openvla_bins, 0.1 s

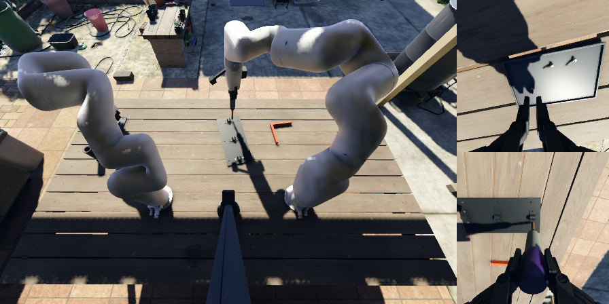R 21 -290 778, -1 46 89, -21 -87 45, 34. L -659 -209 938, 0 43 90, -97 -21 11, 10. Camera 788, 0 -46 -89

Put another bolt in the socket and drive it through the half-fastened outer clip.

128 128 128 128 128 128 0 128 128 128 128 128 128 29
